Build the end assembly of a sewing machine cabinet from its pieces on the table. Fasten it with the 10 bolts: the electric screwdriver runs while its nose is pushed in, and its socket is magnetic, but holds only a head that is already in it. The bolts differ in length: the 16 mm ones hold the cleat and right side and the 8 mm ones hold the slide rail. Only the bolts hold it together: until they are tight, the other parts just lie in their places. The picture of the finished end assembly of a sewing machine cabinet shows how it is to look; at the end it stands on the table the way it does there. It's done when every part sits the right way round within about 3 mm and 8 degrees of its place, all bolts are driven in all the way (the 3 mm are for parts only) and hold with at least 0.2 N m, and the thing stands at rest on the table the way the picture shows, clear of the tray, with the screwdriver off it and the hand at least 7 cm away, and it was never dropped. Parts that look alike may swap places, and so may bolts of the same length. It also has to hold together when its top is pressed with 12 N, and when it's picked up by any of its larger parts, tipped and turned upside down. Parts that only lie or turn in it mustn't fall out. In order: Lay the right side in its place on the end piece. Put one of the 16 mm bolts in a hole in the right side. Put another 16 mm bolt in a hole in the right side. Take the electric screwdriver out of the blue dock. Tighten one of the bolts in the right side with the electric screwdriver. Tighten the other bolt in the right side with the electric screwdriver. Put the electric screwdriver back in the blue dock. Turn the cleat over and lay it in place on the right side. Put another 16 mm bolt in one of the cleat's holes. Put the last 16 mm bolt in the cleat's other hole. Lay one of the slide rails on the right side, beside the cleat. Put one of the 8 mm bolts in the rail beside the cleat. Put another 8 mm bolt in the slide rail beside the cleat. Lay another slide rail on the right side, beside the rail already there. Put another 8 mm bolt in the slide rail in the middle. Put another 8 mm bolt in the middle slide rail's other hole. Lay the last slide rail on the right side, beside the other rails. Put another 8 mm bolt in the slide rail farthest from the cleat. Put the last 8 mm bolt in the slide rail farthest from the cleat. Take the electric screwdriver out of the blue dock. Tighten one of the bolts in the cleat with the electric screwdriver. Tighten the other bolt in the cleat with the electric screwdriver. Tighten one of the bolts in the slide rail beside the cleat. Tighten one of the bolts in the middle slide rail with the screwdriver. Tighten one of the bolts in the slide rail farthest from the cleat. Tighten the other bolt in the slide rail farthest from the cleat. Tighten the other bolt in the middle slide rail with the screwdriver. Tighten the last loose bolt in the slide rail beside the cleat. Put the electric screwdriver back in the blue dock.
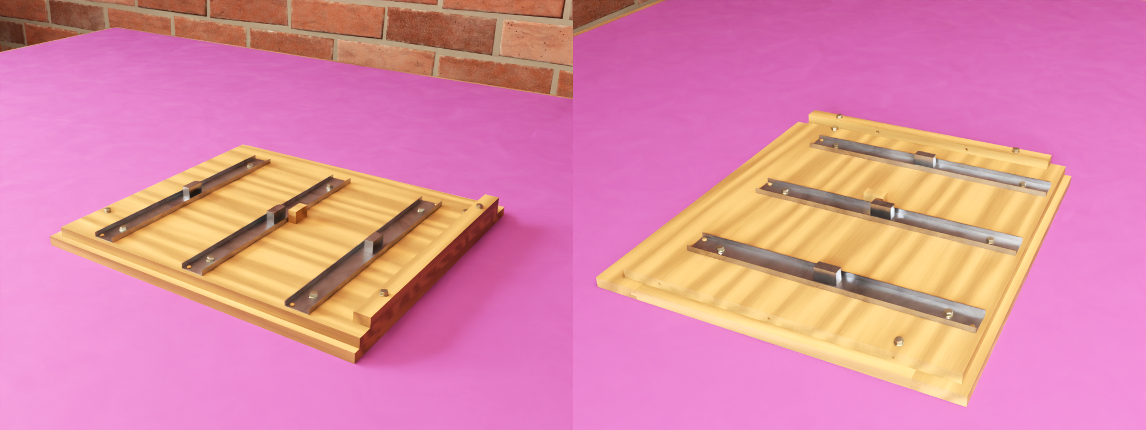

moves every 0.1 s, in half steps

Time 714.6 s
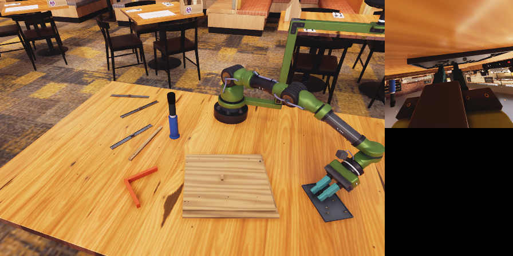C538 R596679383425559470537500407022e586620452

hold
R499500502500500500478
hold
hold
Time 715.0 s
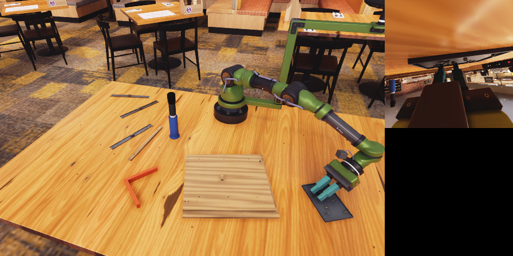C538 R596679384425559470537500407022e586620452

hold
hold
hold
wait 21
R500498500
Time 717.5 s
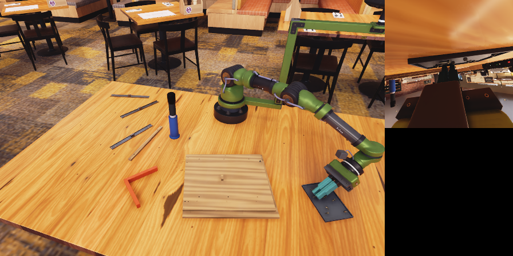C538 R596679384425559470537500407006e586620452

R500492500
R496482500503500499500
R485476498506502497500
R467472497513506494500
